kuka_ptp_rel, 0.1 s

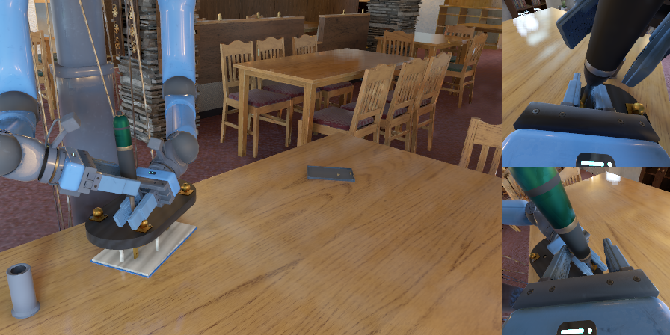R joints 15 11 89 69 -100 97, 518 -122 213, 13 92 -38, 99 -14 0, 62. L joints -27 5 82 56 -36 112, 530 -131 136, 49 -80 -36, -86 -50 -7, 23. Torso joints 724. Base. Camera 1291 -403 573, -74 55 -38, 58 81 3

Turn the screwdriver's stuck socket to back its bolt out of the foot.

L: GRIP(28.9)
